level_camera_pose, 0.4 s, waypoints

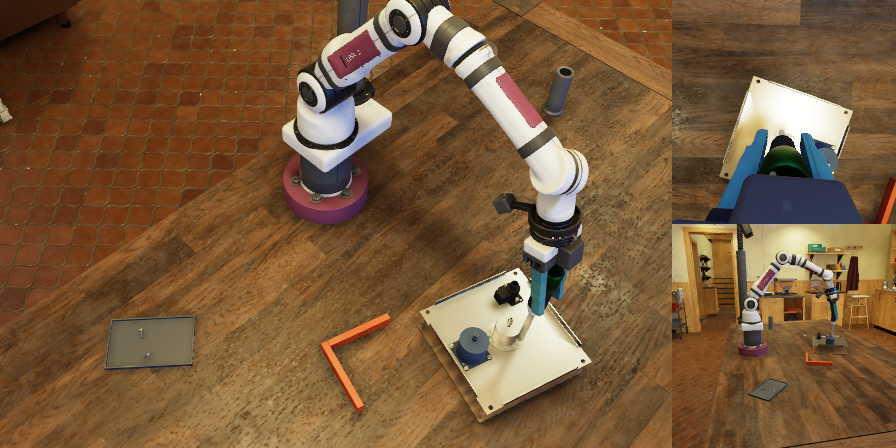R 336 923 568, 15 97 -19, -76 -1 -65, 34. Camera 1880, 1 79 61, 100 -2 0
R584731392515597481424499435034

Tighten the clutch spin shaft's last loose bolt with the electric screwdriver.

R584731392515597482424500435024
